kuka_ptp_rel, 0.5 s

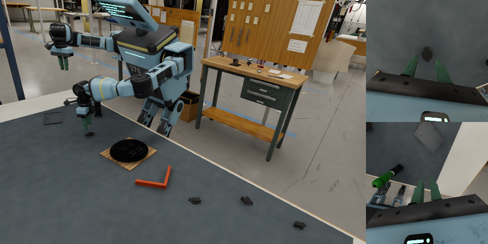R joints 115 58 -71 113 98 -107 27, 448 -292 1046, 0 1 -100, 49 -87 -1, 16. L joints 105 14 -96 78 82 -80 14, 531 37 825, -1 0 -100, -79 -62 1, 44. Torso joints 421. Base. Camera 1107 1060 1466, -73 -50 -47, -61 79 10

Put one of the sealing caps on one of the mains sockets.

L: PTP_REL {A1 -4.33, A2 -1.89, A3 -1.27, A4 -4.32, A5 -3.05, A6 3.37, A7 -1.45}
